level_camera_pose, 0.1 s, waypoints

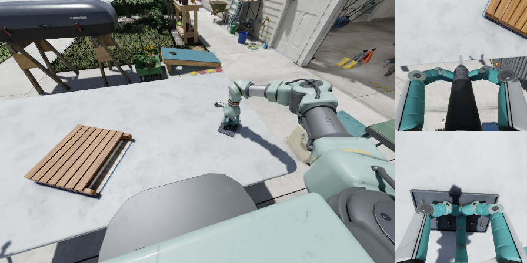R 187 588 544, 0 100 0, 81 0 59, 0, tips 0 -8 132, 7 4 132, -7 4 132. L -798 265 15, 0 100 0, 76 0 65, 28, tips 0 23 132, 18 -11 133, -19 -12 133. Base. Head -15 50. Camera 1352, 0 77 63, 100 0 0
R547647386500600500581500559000t500500500i500500500m500500500 L300566254500600500576500565028t500500500i500500500m500500500 B500500500 E500500

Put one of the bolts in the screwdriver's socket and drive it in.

R547643386500600500581500558001t500504498i494497497m505497497 L300566253501600500576499564013t500490495i476509482m525509481 E501500
